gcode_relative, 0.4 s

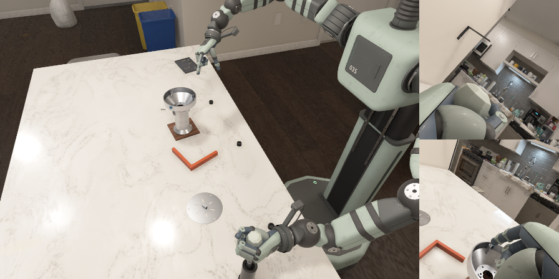R 525 -335 1029, 1 45 -89, 93 32 17, 61, tips 13 -11 103, 13 89 104, 5 37 63, -8 34 55. L 678 303 985, 78 -60 15, -58 -80 -17, 0, tips 29 -49 87, 17 -32 66, 5 -32 65, -8 -28 62. Base. Camera 826 593 1613, -22 -68 -70, -95 32 -1

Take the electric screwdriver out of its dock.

T1 G91 G1 X0.0 Y0.0 Z0.0 A0.0 B0.0 C0.0 S61.2
T2 G91 G1 X-0.3 Y-1.2 Z54.1
T2 M100 (thumb) -0.1 -3.0 -0.6
T2 M100 (index) -1.3 2.0 0.0
T2 M100 (middle) 0.0 -0.1 -2.5
T2 M100 (ring) 0.5 0.9 0.1
